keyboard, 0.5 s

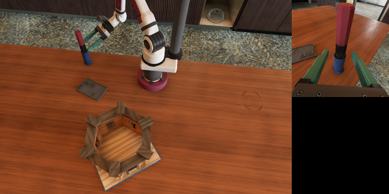R -325 805 848, -77 42 -48, -53 1 85, 62. Camera 936, 0 85 53, 100 0 0

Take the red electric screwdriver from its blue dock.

> a23 f1 s14
